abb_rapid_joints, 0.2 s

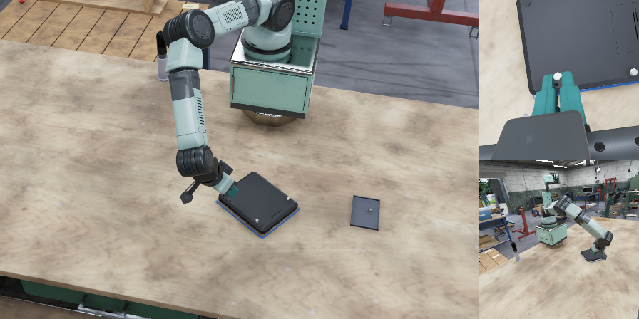R joints 29 73 38 76 -22 70 -139, 475 -38 78, -44 32 -84, 55 83 3, 8. Camera 1547 168 1249, -71 -12 -69, -20 98 3
MoveAbsJ [29.5,72.7,38.4,76.2,-21.8,70.1,-138.7], vmax, fine, tool0;
g_MoveTo 8.3;

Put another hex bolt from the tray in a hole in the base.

MoveAbsJ [29.0,76.2,37.2,71.5,-22.0,72.9,-139.9], vmax, fine, tool0;
g_MoveTo 5.7;
